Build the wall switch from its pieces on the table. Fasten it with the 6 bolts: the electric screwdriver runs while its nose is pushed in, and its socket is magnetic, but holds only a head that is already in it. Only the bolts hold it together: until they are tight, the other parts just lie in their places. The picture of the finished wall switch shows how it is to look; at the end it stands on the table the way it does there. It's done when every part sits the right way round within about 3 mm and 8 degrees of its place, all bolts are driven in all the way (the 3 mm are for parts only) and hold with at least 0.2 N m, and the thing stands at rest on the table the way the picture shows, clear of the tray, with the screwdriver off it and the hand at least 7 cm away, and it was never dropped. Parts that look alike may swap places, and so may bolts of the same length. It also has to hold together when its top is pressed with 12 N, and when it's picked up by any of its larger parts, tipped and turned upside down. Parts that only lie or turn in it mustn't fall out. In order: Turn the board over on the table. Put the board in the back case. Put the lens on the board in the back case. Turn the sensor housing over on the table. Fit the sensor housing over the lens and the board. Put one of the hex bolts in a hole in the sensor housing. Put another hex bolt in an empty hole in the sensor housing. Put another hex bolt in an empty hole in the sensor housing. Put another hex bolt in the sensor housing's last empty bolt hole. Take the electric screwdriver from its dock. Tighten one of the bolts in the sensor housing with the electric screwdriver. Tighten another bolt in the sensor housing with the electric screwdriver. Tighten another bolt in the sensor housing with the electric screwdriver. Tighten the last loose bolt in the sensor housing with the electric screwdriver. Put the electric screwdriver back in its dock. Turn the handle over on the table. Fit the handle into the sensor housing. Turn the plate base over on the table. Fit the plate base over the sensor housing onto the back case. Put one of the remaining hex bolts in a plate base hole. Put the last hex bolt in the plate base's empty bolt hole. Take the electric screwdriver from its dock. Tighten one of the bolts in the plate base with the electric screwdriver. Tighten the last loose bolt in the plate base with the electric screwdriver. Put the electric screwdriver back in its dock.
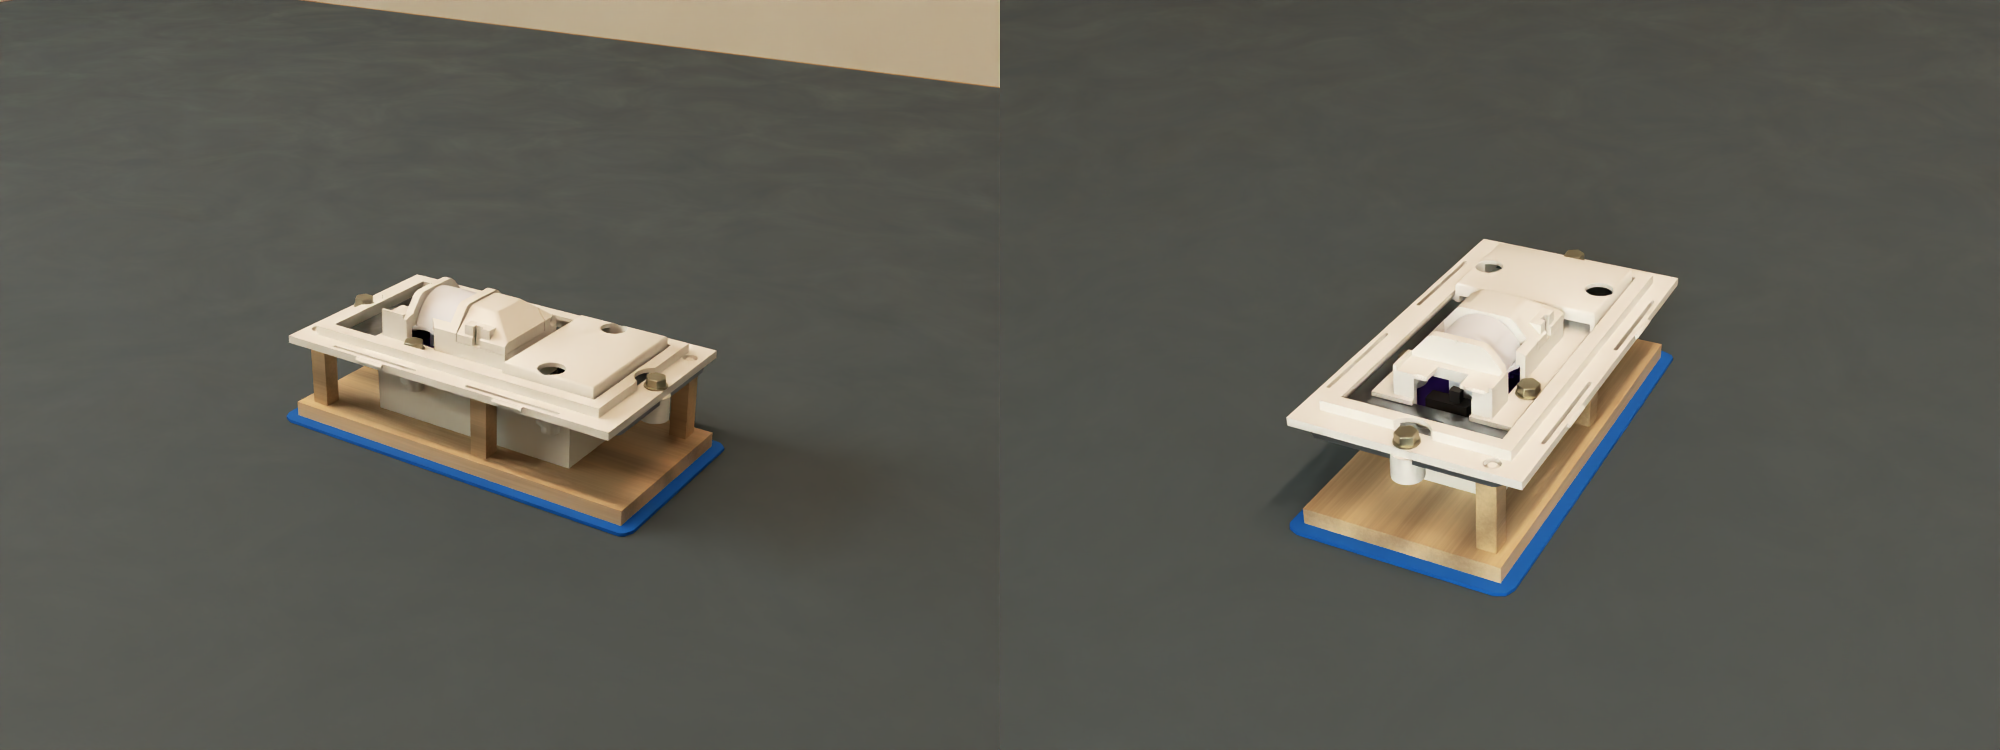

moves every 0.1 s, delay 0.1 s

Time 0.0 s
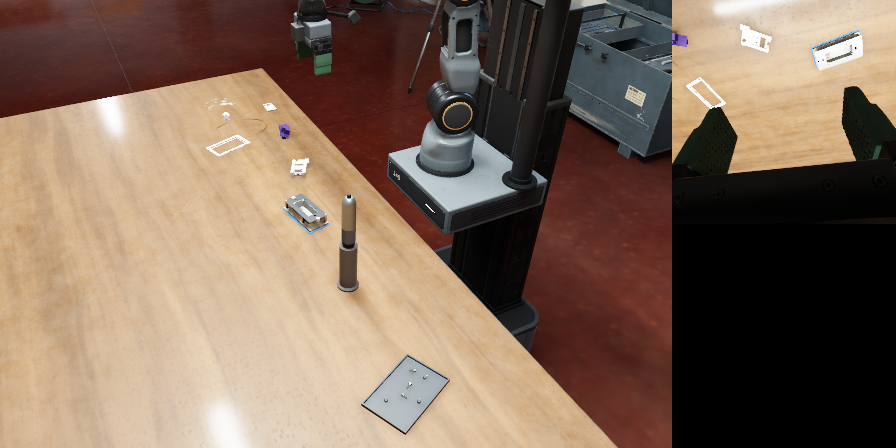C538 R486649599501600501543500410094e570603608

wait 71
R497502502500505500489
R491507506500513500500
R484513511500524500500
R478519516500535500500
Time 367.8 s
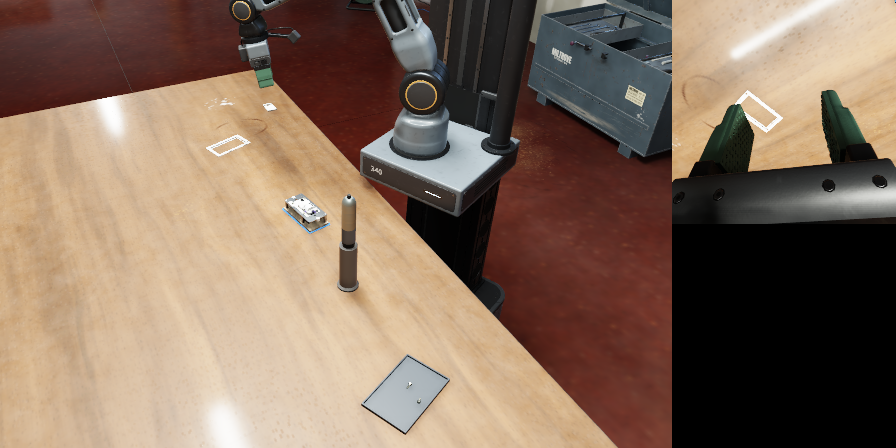C538 R452675633517599497515494401061e521593611

R477523549499494504500
R481525550500494504500
R484526550500494504500
R488527549500495504500
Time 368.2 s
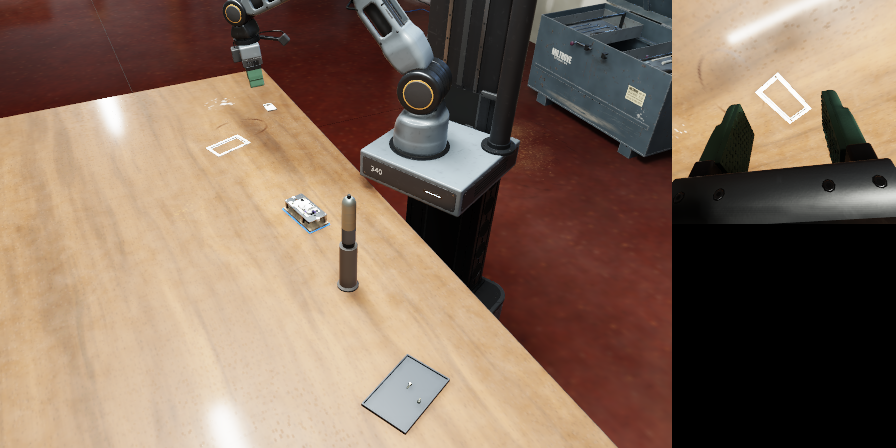C538 R443685654512599496524493403061e509602622

R491528548501495504500
R494529549501494504500
R496530550501494504500
R500531549501495504500
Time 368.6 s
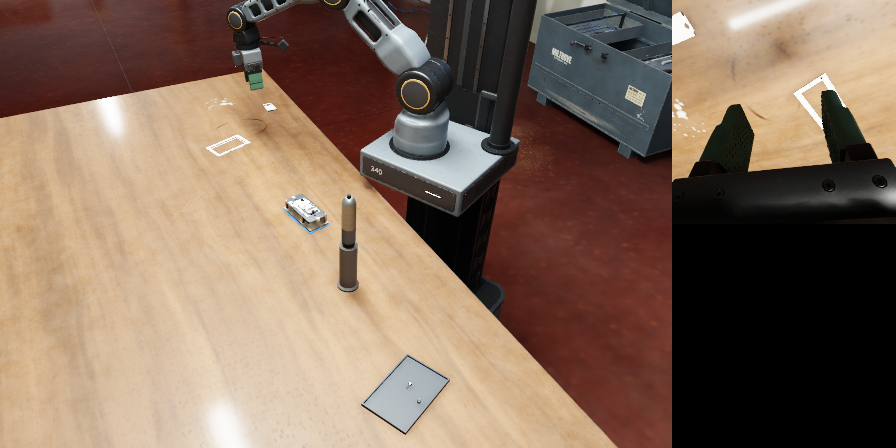C538 R439698677507600497533495406061e502616636

R503531547502495503500
R507532547502494503500
R508532546502494503500
R510530542502496503500
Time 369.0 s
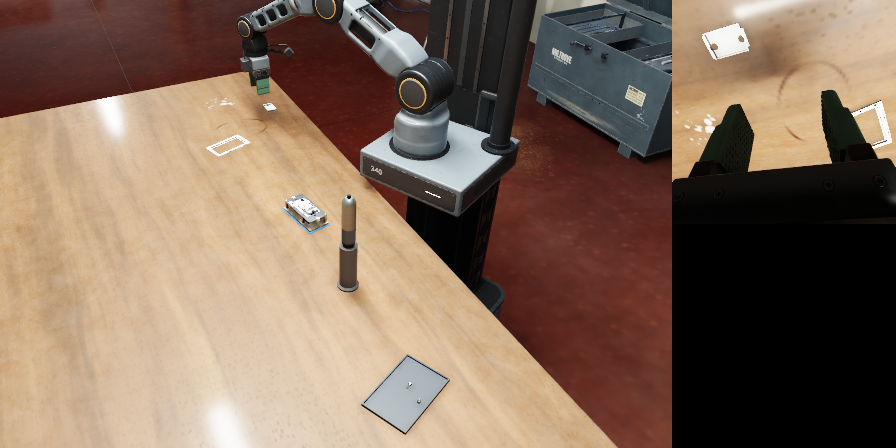C538 R442712697503600499541498409061e500629647

R511526535502496502500
R509518525
R506512517501498501500
R503505508
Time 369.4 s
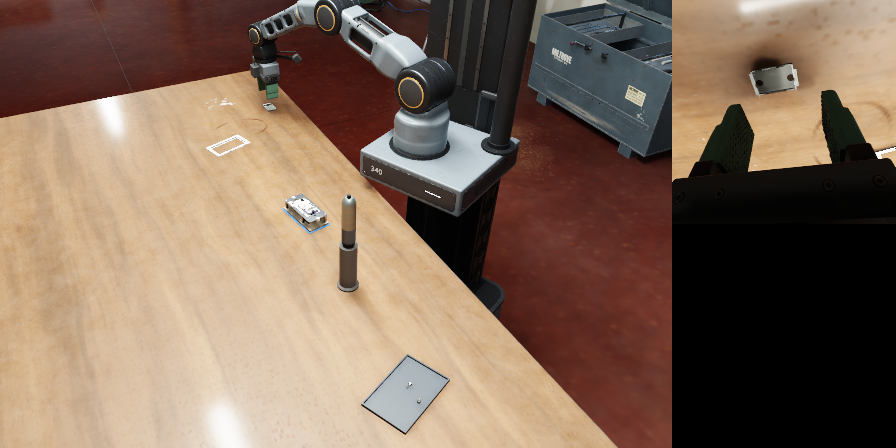C538 R445720707501600500544499410061e501637653

hold
hold
hold
hold
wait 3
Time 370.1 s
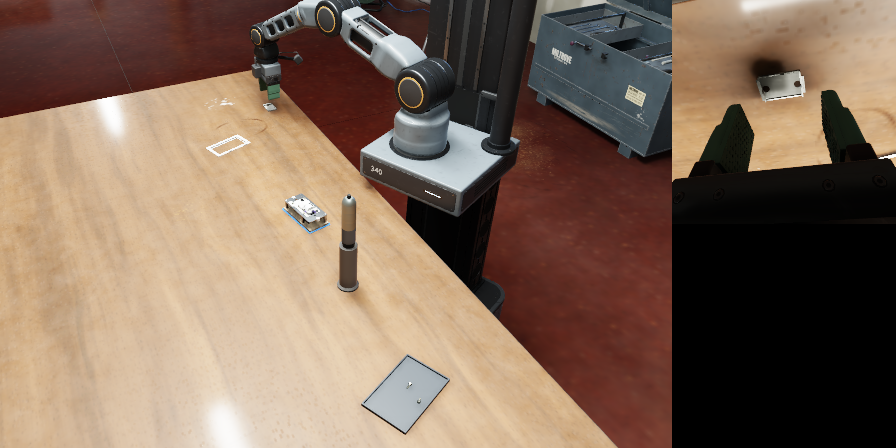C538 R446721709501600501545500411061e501638654

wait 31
R506502502502499497487
R517506506507498491500
R531509513514495483500
R542508521522490476500
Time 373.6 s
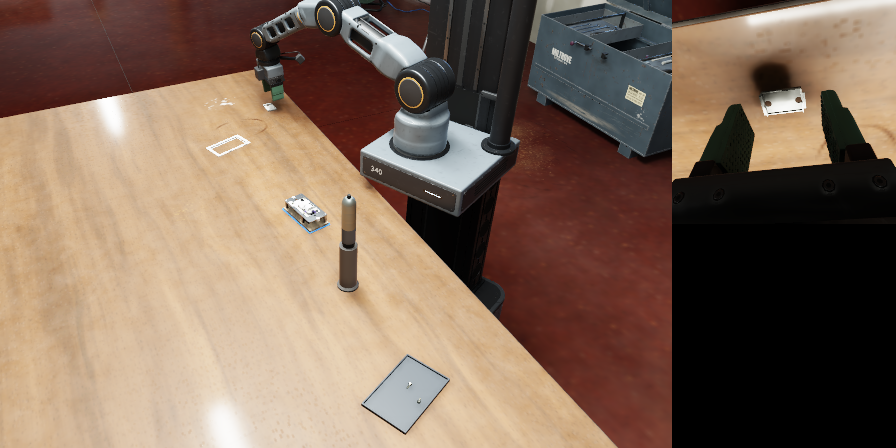C538 R450722710509599507547502412056e501638654

R544502526528485472500
R536494526530481473500
R524488524530476476500
R510484520529471480500
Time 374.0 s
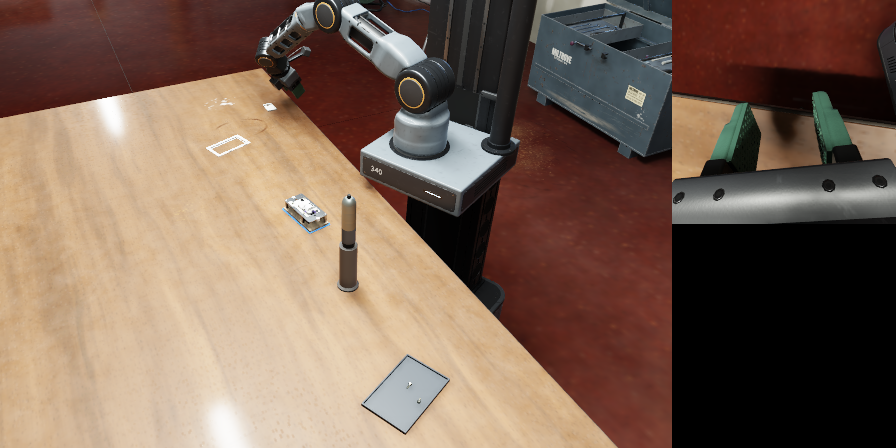C538 R468721722537575555573513433048e500633650

R495484513526467484500
R481487504523463486500
R471493493518460489500
R463500481513457491500
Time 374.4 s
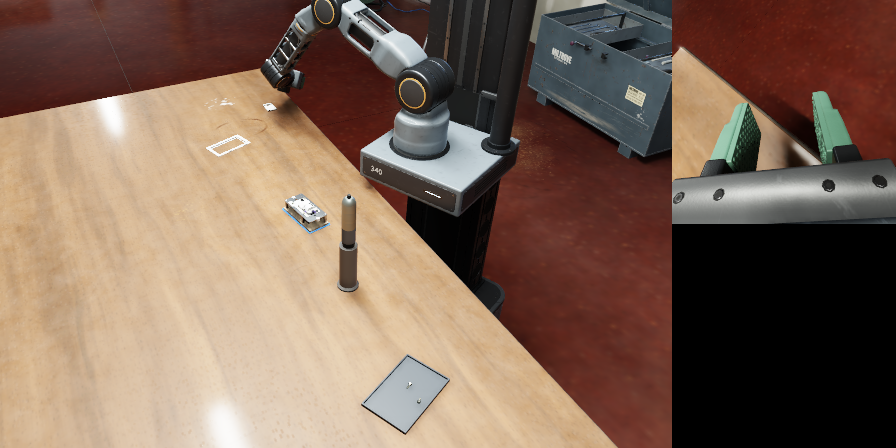C538 R461716724510545589598510484048e499629646

R463505471507460492500
R468510465503464494500
R475510467500471495500
R484508475499480497500
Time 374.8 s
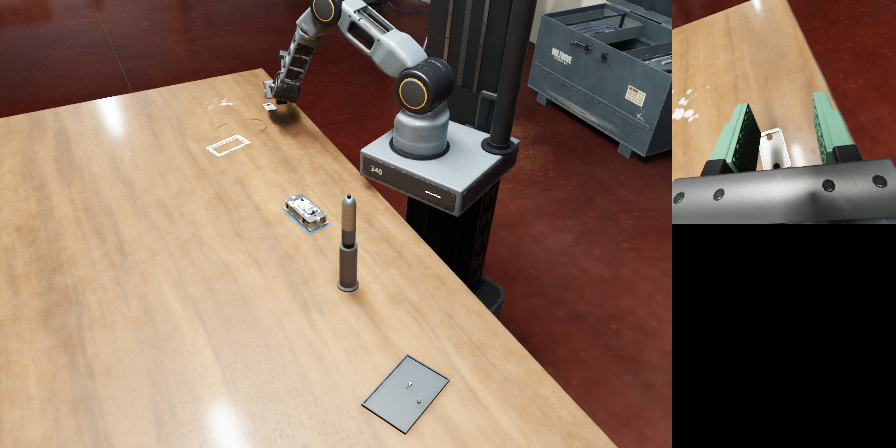C538 R449719712470540587595502532048e499627644

R491505485499489498500
R497503494499495499500
hold
hold
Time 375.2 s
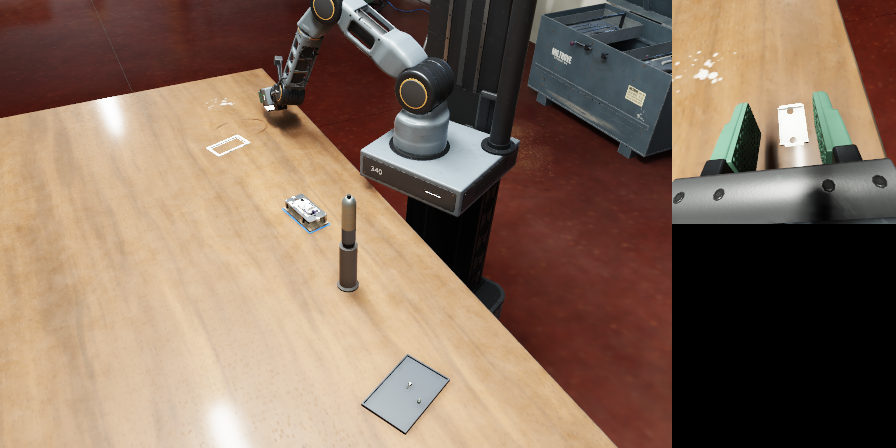C538 R445721707459542581589500545048e499626643

hold
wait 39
R500504500
R501512500
R501517500501501500500
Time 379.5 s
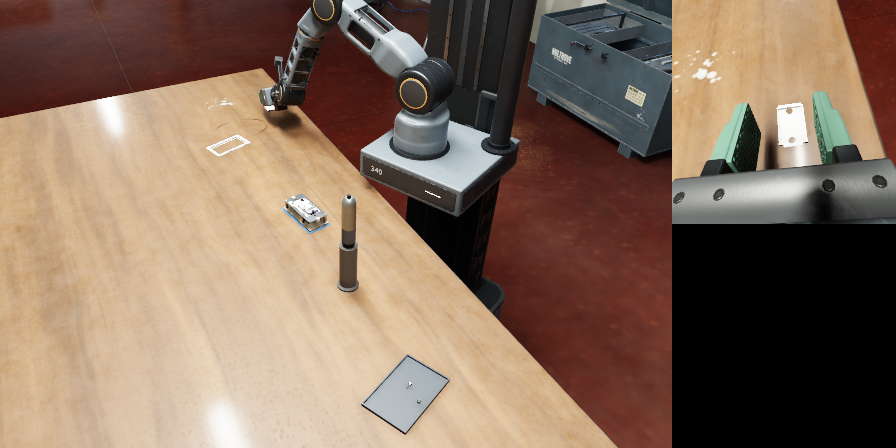C538 R446723707459542581589500545048e498628643

R501516500
R501512500500500500500
hold
R500501500
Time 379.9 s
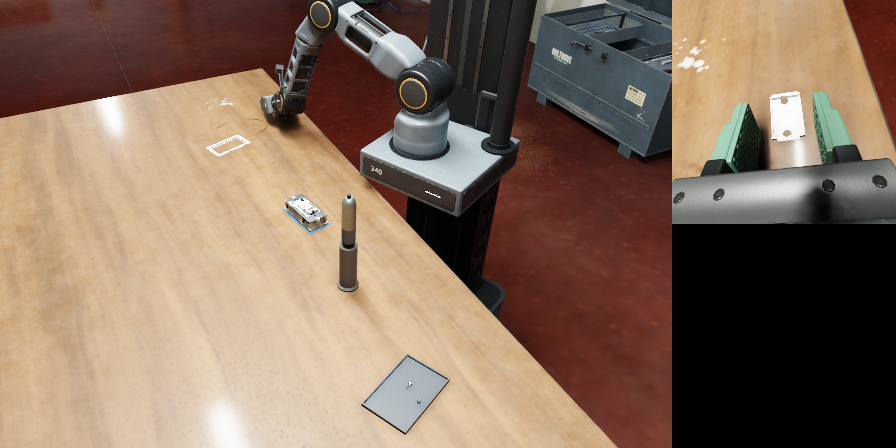C538 R446728707460542581590499545048e497631644

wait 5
R500500499
R500501498
R500502499
hold
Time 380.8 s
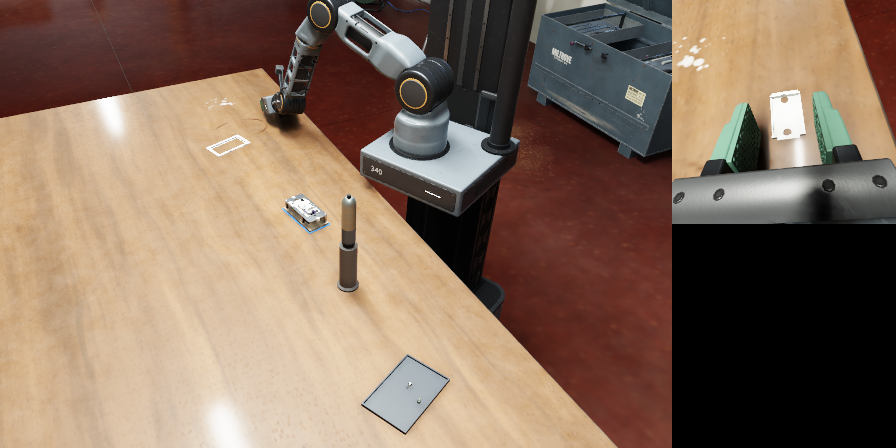C538 R446728707460542581590499545048e496632644

R500502500
R500502500
R500503500
hold
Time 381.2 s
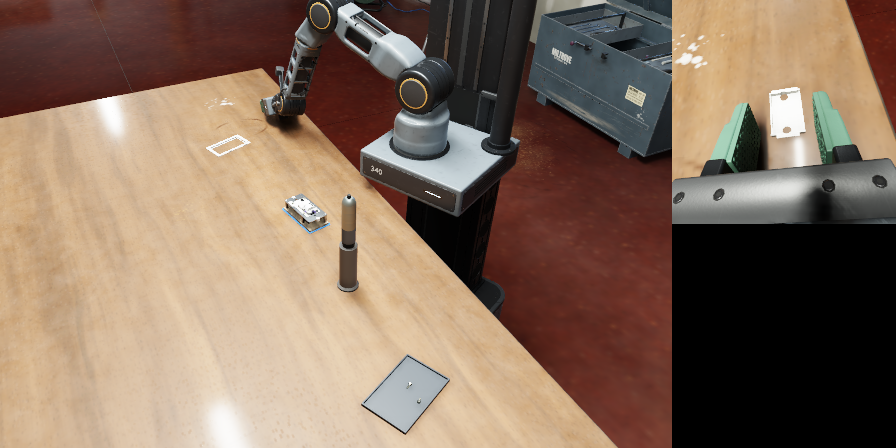C538 R446729707460542581590499545048e496632645

R500500500
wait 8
R501499500500500500497
R501499500500500500508
hold
hold
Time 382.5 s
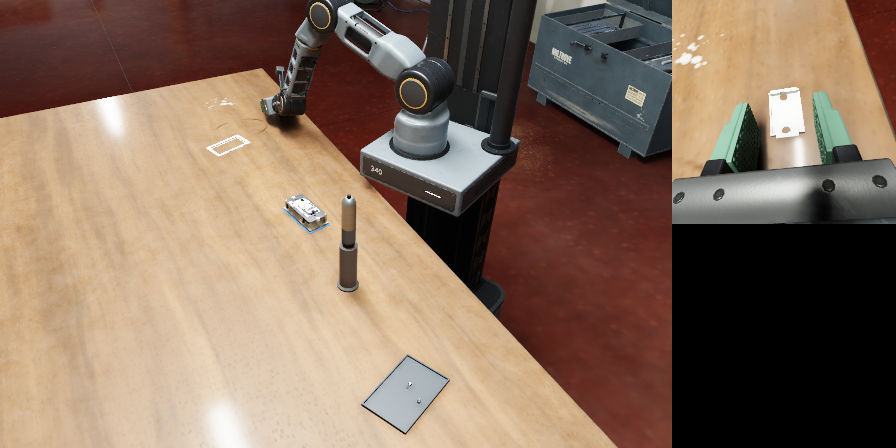C538 R446729707460542581589499545048e496632645

R500500500500500500497
hold
hold
R500500500500500500508
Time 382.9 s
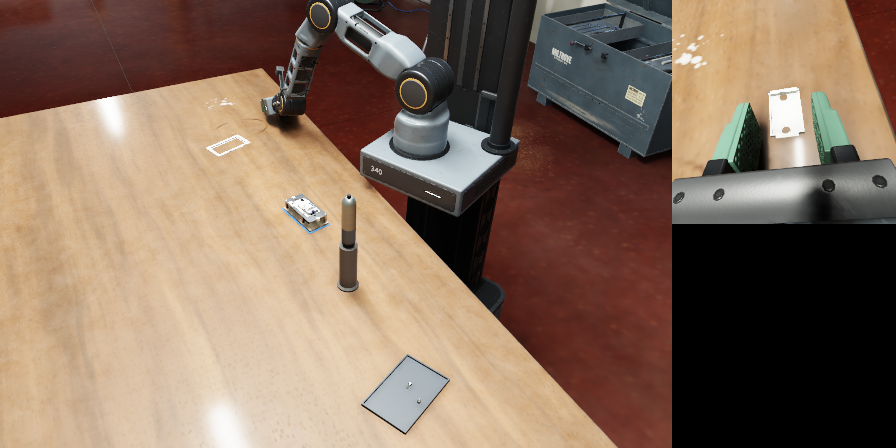C538 R446729707460542581589499545042e496632645

R500500500500500500497
hold
hold
hold
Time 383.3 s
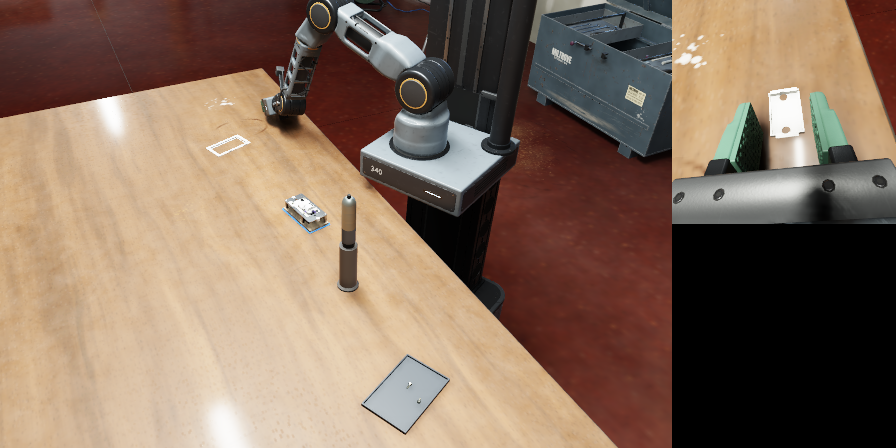C538 R446729707460542581589499545044e496632645

hold
R500500500500500500497
hold
R500500500500500500497
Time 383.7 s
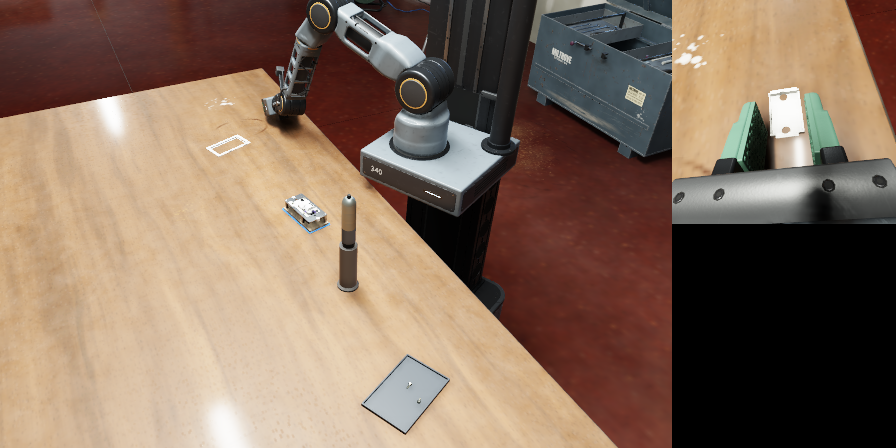C538 R446729707460542581589499545036e496632645

hold
R500500500500500500497
hold
R500500500500500500497
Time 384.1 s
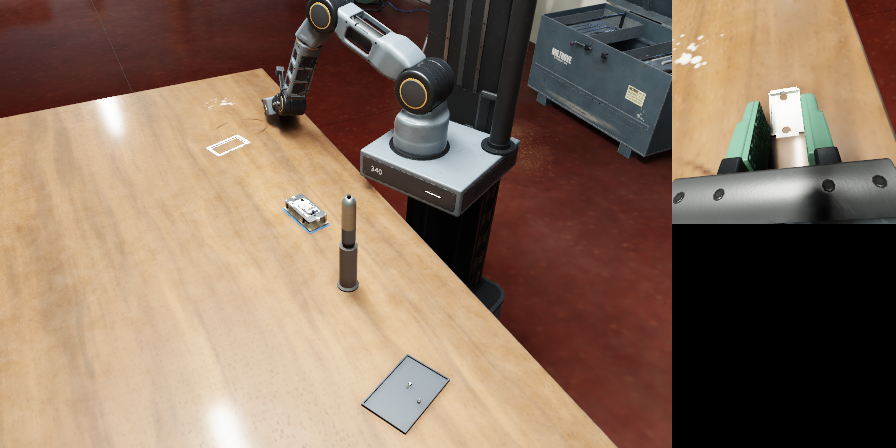C538 R446729707460542581589499545030e496632645

hold
hold
R500499500500500500496
R500499500500500500508
R500500500
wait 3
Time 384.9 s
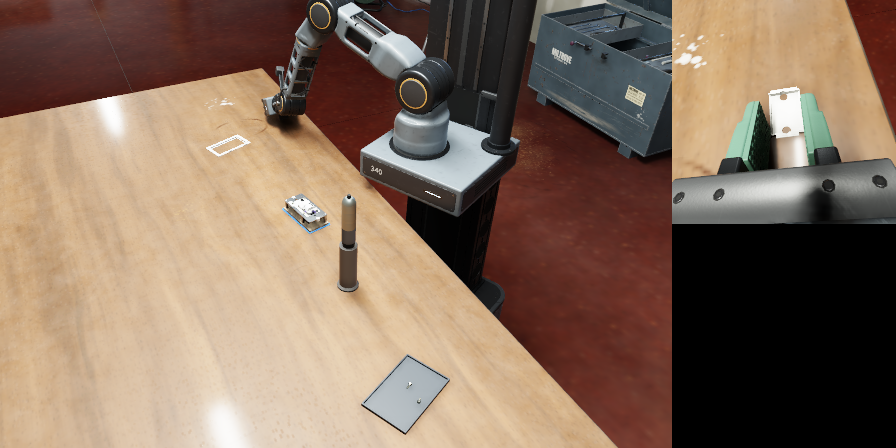C538 R446729707460542581589499545030e496632645

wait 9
R500499500499501500500
R500495501495506498500
R499492502490511496500
R499493502486514495500
R499495501483516495500
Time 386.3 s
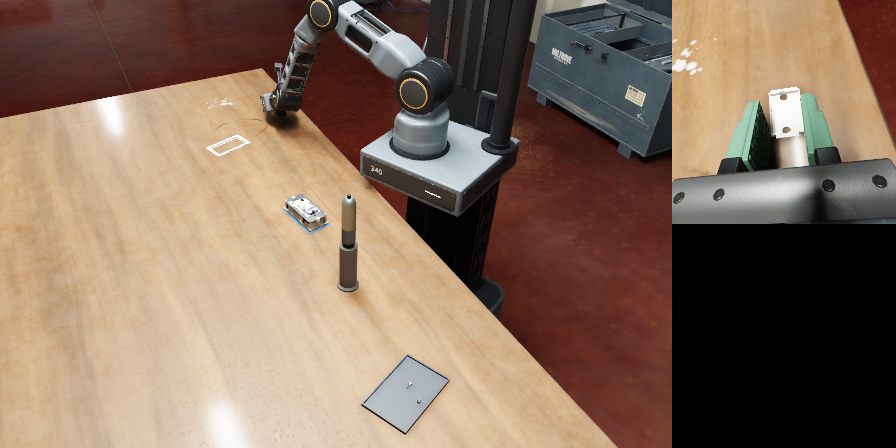C538 R446727708468549581593500537030e497630643

R499495500482517496500
R499496500482517497500
R499497500482516498500
R499497500480517499500
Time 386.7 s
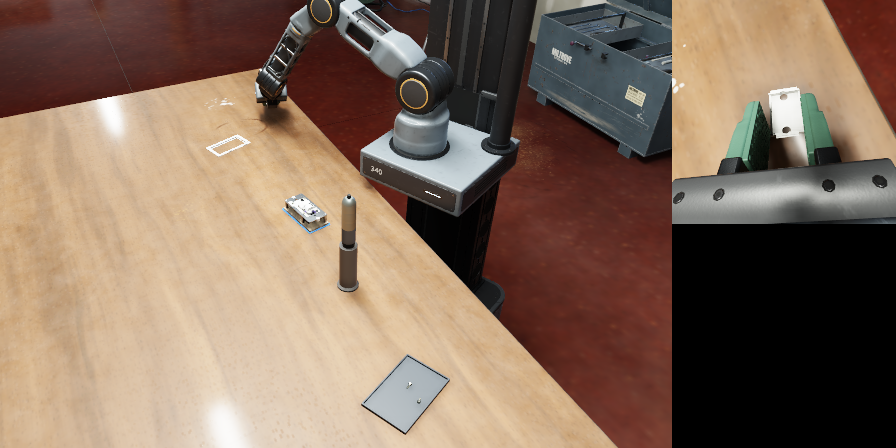C538 R446725708490569572599500514030e497627641

R500497500478519500500
R500498500477520501500
R500499499476521504500
R499498499474522506500
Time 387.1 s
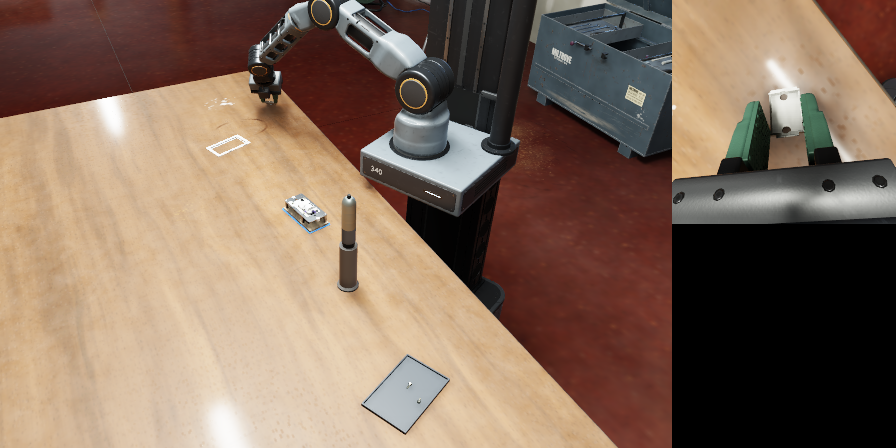C538 R446724709507587548599500486030e497630644

R498498498474522508500
R498499498476522510500
R498499498477522513500
R498500499477523515500
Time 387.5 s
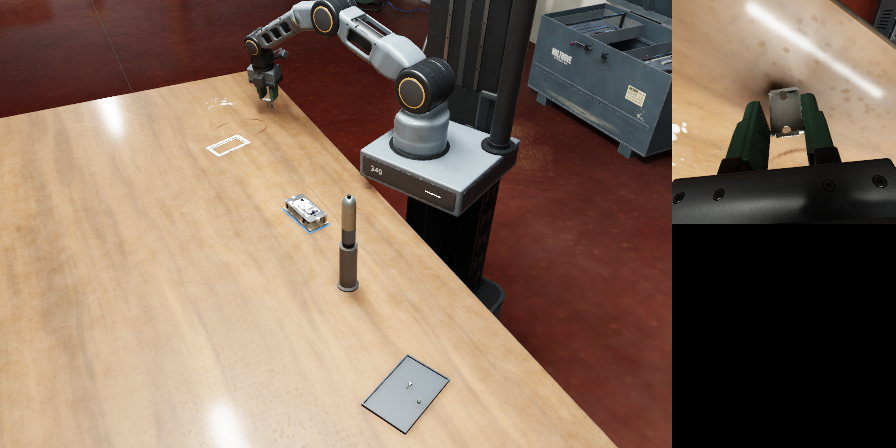C538 R445723708504600507588500452030e500639653

R497501499479523516500
R497502498480522517500
R496503498479519520500
R497506499479514522500
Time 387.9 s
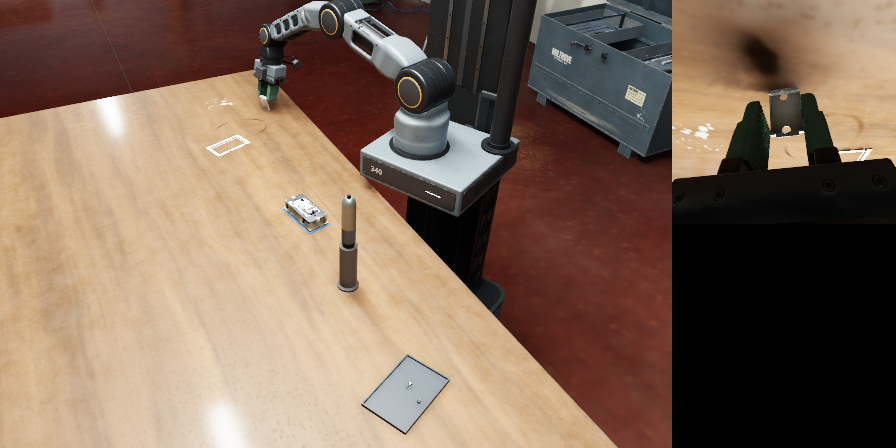C538 R443723707481597482570500429030e504641658

R500508501480508522500
R505508504484503520500
R512507508491501512500
R518507511498501503500
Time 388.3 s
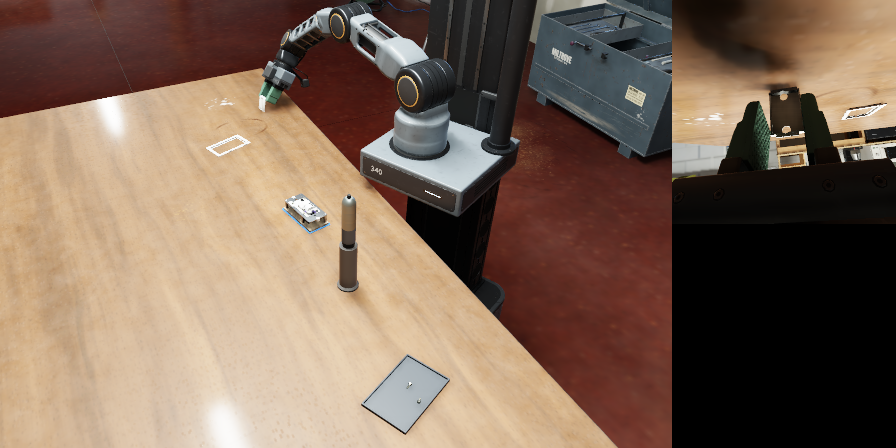C538 R444726708449576460560499420030e512649666

R517506512505500493500
R514505511509500487500
R511505509512500484500
R509505507512500483500
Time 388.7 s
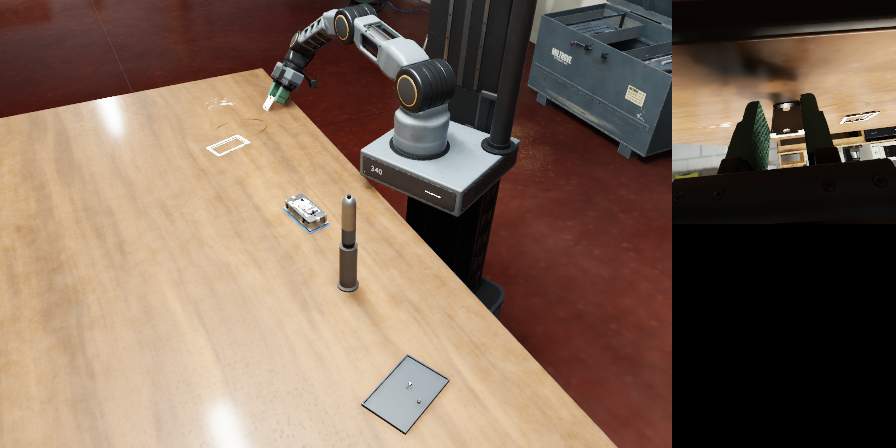C538 R450728712454582465560499420030e513648667

R508505506512500483500
R507506505512500484500
R506507504513500484500
R505507503512500484500
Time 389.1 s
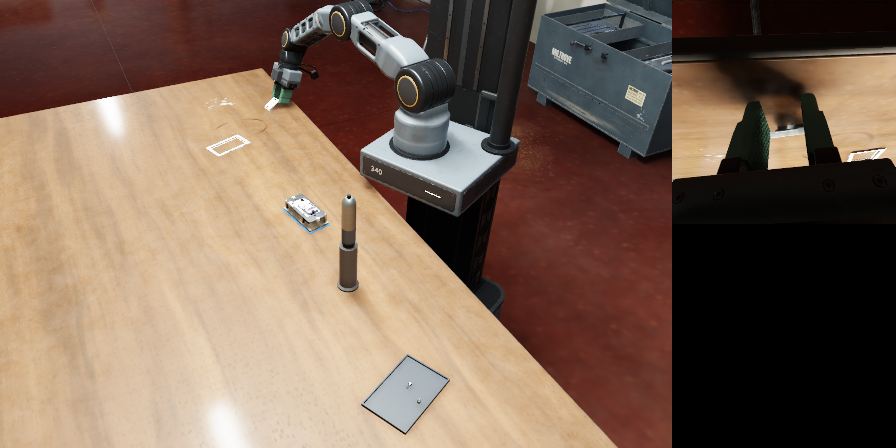C538 R453730715476595480560499420030e510645664

R504506502510500486500
R503505501508500488500
R502504501506500491500
R500503500505500493518
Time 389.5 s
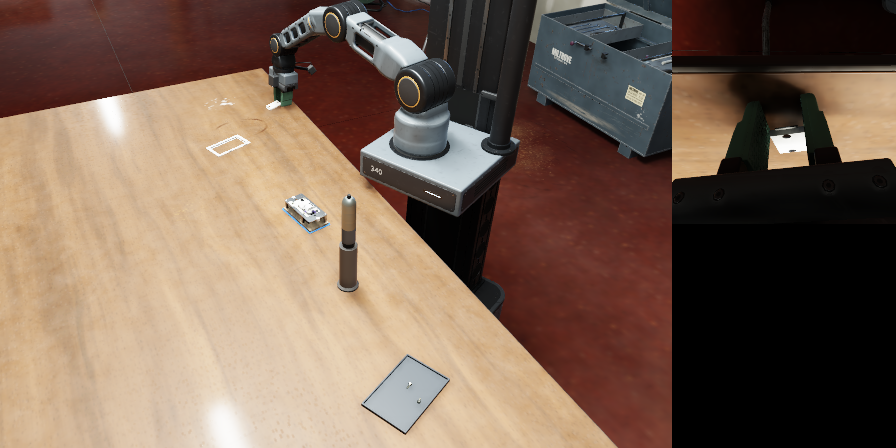C538 R455733716495600495560499420030e506645661

hold
hold
hold
hold
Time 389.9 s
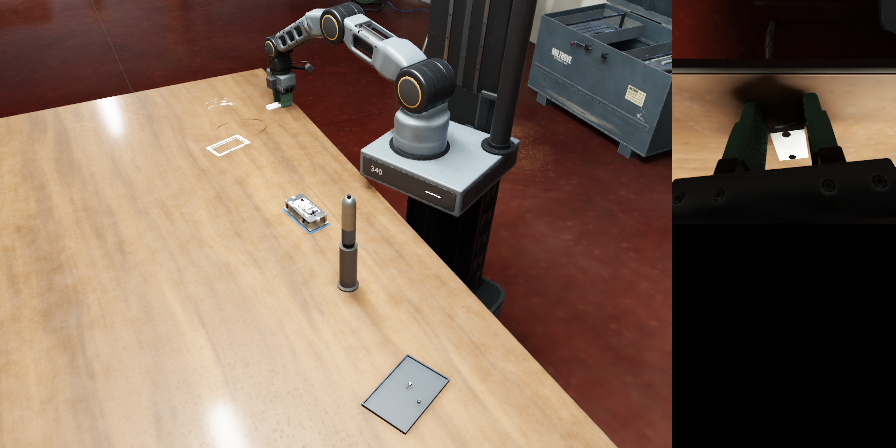C538 R455733716502600500559499420039e504646660

hold
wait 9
R500499500
R500492499500503500500
R499482499500507500513
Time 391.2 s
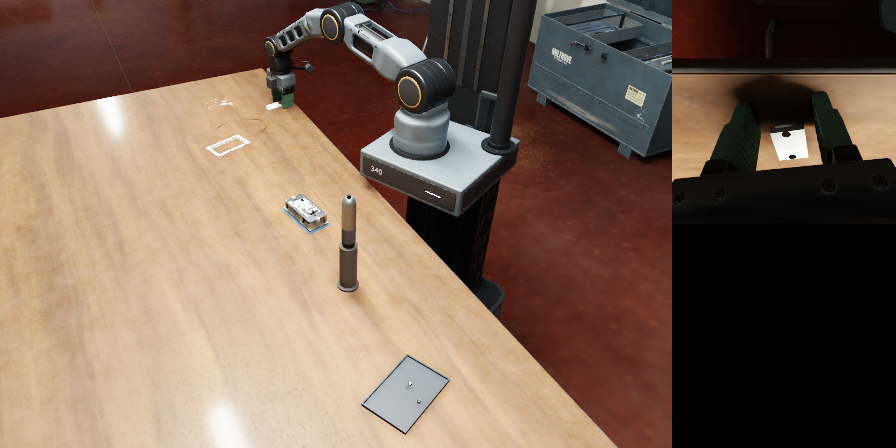C538 R455733716501600500559499420048e504646660

R497477498500519500500
R495477497500531499500
R495481496500538499500
R495484496500541500500
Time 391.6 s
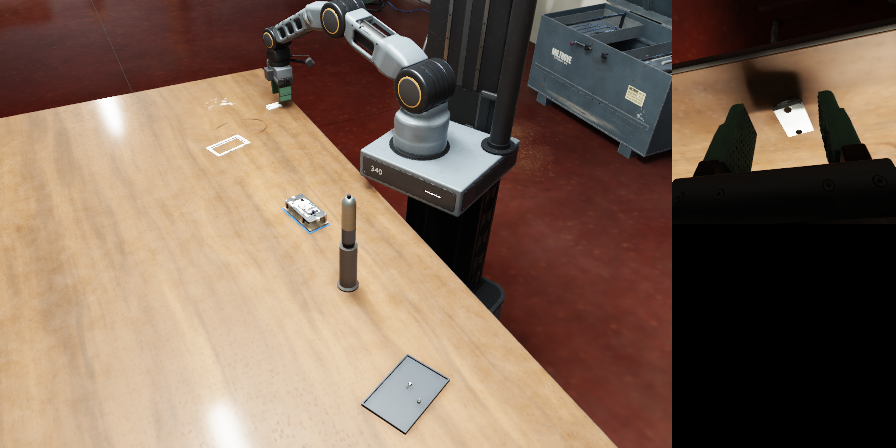C538 R454725716502600500536499407061e504641658

R495489495500542500500
R494492496500542500500
R493497496500542500500
R494501496500541500500
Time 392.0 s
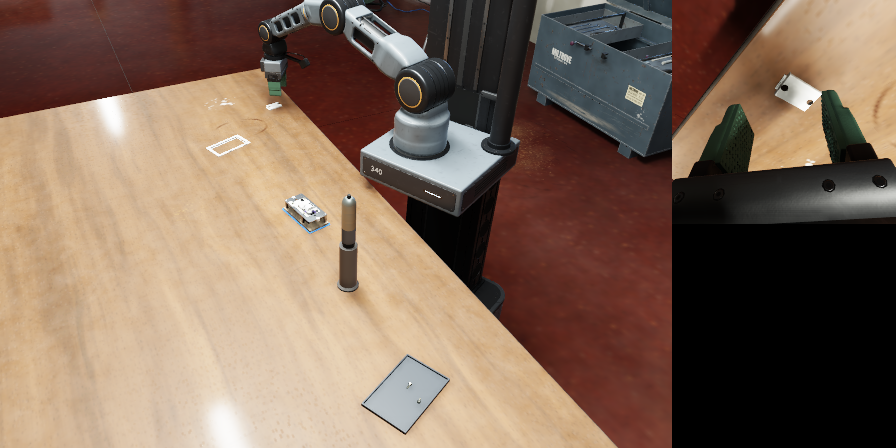C538 R451719714502600500469500405061e504638656

R494504495500537500500
R495504496501532500500
R496504497501523500500
R498504498500516500500
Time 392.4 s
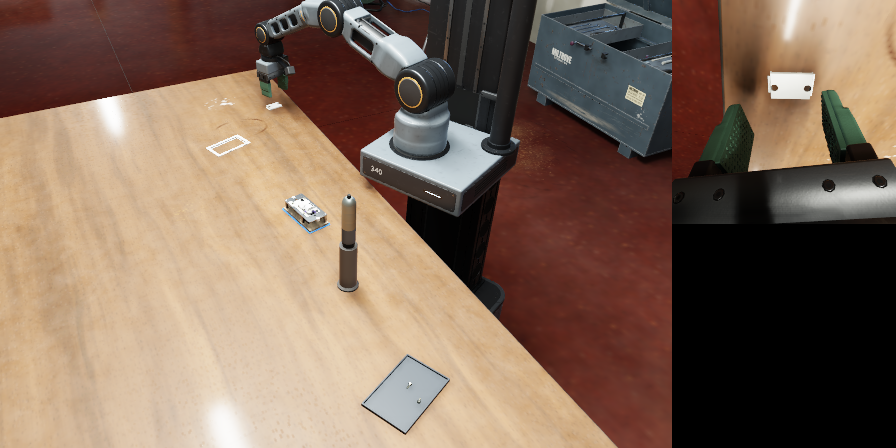C538 R449721712502600500426501432061e502639656

R499503499500508500500
R500501500500503500500
hold
hold
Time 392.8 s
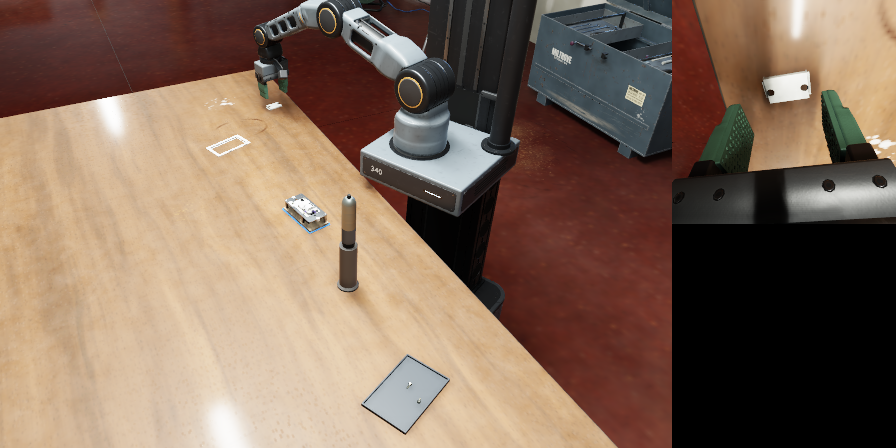C538 R449722711502600500419501441061e502640656

hold
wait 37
R500504500
R499511500
R498517499
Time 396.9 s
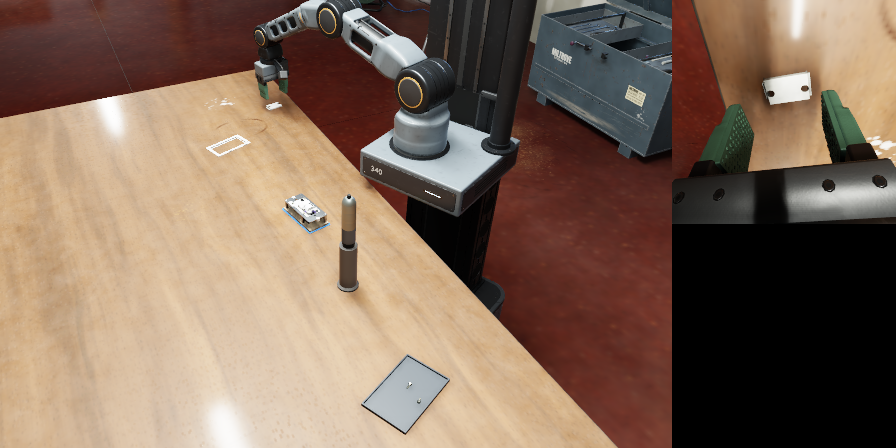C538 R449724712502600500420501441061e502641656

R498519499
R498518500
R499516500
R500511499
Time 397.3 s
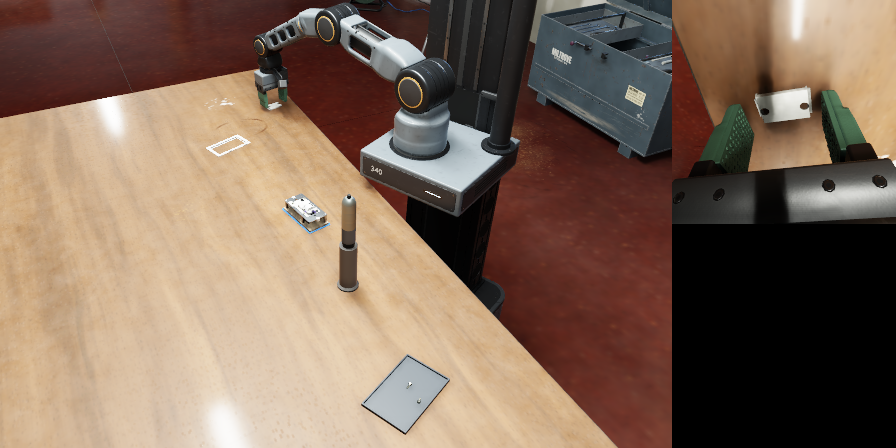C538 R448731711502600500420501441061e501645657

hold
R500501500
hold
hold
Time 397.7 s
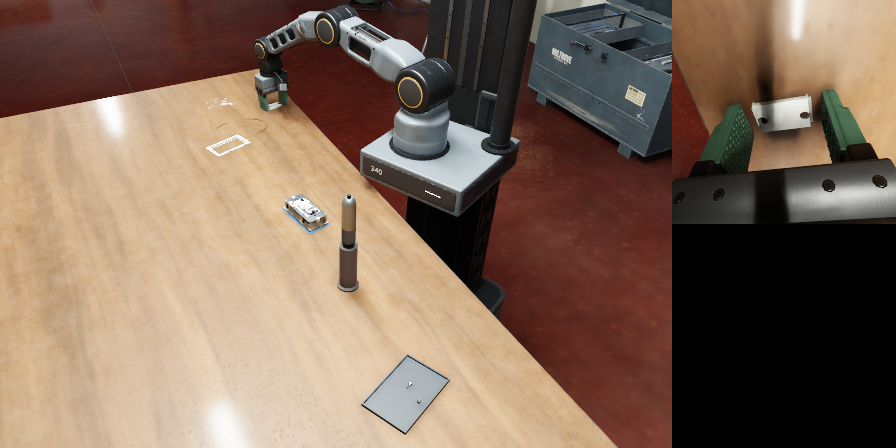C538 R448733711502600500420501441061e500647657

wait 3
R501501499500501501500
hold
R501502500
R500502500501500500500
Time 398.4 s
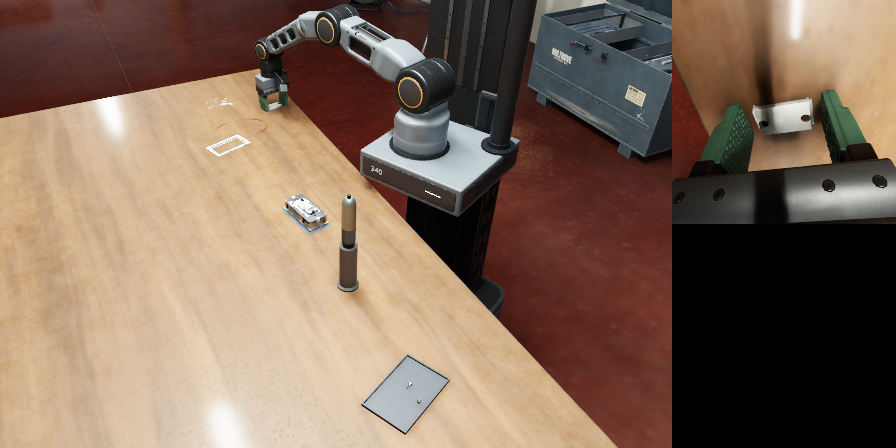C538 R448733711501600500419501441061e501647657

R500502500
R500500500499500500500
hold
hold
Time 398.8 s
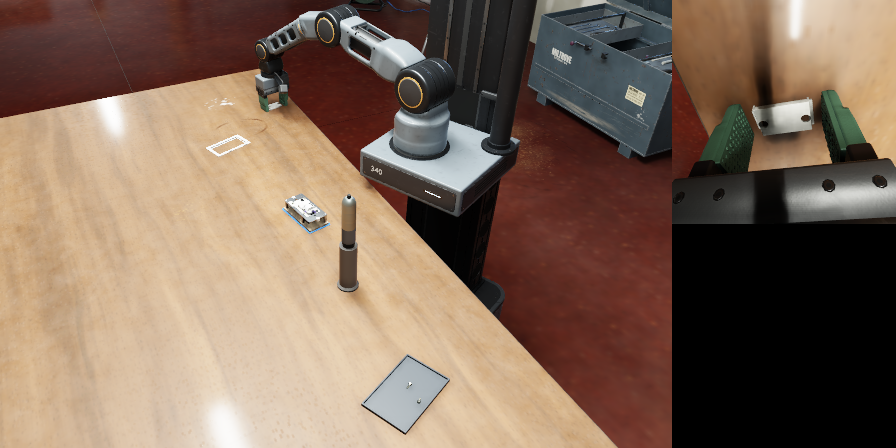C538 R448733711501600499419500441061e501646657

hold
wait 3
R500499500501500499500
R500498500501500499497
R499498500
